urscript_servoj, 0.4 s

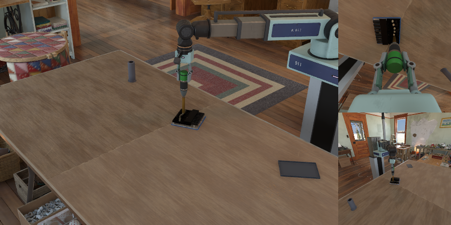R joints 33 92 98 98 0 -91 117, 603 -357 209, 0 -1 -100, 50 -87 1, 35. Torso joints 685. Base. Camera 1782 924 1040, -56 -66 -50, -76 65 -1
servoj([0.5714, 1.6023, 0.098, 0.098, -0.0045, -1.5952, 2.0491])
rq_move(162)
set_torso([0.685])
set_base([0.000, 0.000, 0.0000])

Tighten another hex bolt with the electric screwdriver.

servoj([0.5714, 1.5959, 0.099, 0.099, -0.0042, -1.5905, 2.0494])
rq_move(201)
